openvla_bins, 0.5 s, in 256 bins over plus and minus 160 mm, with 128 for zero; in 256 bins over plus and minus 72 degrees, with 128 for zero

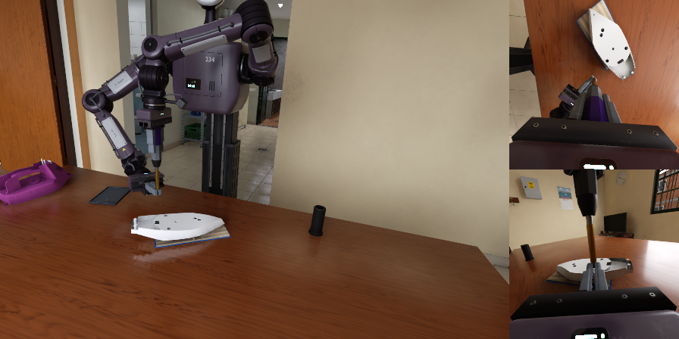R -322 72 934, 62 31 -72, -78 14 -61, 3. L -305 -67 879, -8 94 32, -28 29 -92, 29. Base. Camera 493, 8 -94 -32

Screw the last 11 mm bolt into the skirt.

128 128 128 128 128 128 14 128 131 129 128 128 128 0 128 128 128
